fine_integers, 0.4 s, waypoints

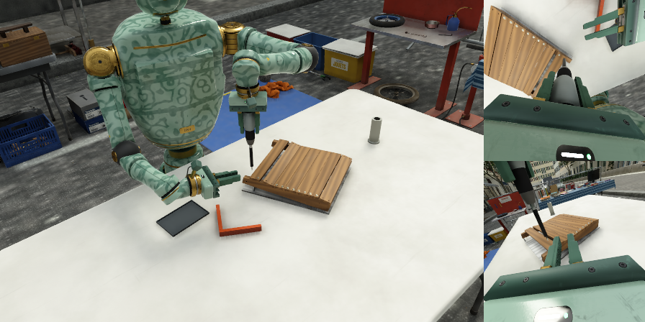R 519 46 142, -1 99 -11, 100 1 0, 14. L 462 129 259, 0 0 -100, -50 -87 0, 36. Base. Camera 1468 -292 893, -77 30 -57, 40 92 -6
51927,4629,14207,-12885,-12934,-11464,1387,46182,12875,25920,30335,-8120,50,3619,0,0,0

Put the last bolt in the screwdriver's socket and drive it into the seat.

51917,4653,14200,-12875,-12922,-11457,1387,45693,13207,24989,30329,-8123,-26,2632,0,-2,0
